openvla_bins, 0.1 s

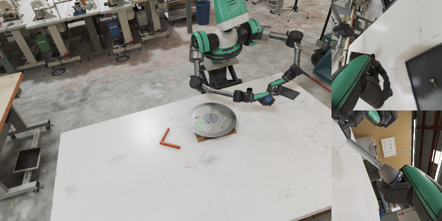R 647 -25 1367, 71 70 -5, 69 -71 -10, 0, tips 35 64 103, 20 37 69, 5 36 69, -9 32 64, -22 30 62. L 735 -98 1573, -6 95 30, 88 20 -43, 0, tips 18 -39 106, 19 -52 108, 7 -45 63, -10 -43 56, -22 -42 51. Base. Camera 1064, -13 -74 -66

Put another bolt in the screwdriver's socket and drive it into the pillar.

141 129 135 131 128 126 0 128 128 128 128 128 128 128 128 128 128 128 128 128 128 128 125 130 127 123 120 123 0 128 128 128 128 128 128 128 128 128 128 128 128 128 128 128 128 128 128
